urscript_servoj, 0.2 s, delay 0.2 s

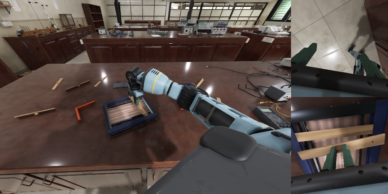R joints 99 27 -62 64 -114 98 -60, 638 -250 75, -1 0 -100, -100 0 1, 17. L joints 65 128 -58 130 106 -60 27, 245 525 154, 0 0 -100, 34 -94 0, 110. Torso joints 380. Base. Head -32 40. Camera 196 -45 531, 65 -41 -65, -53 -85 0
servoj([1.7197, 0.4774, -1.0852, 1.1128, -1.9866, 1.7069, -1.0386]) # right
rq_move(216) # right
servoj([1.1313, 2.2331, -1.0170, 2.2697, 1.8424, -1.0442, 0.4709]) # left
rq_move(0) # left
set_torso([0.380])
set_base([0.000, 0.000, 0.0000])
set_head([-0.5599, 0.7015])

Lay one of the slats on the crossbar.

servoj([1.7116, 0.4569, -1.0859, 1.0335, -2.0125, 1.6644, -0.9672]) # right
rq_move(255) # right
set_base([0.000, 0.000, -0.0003])
set_head([-0.5580, 0.7022])
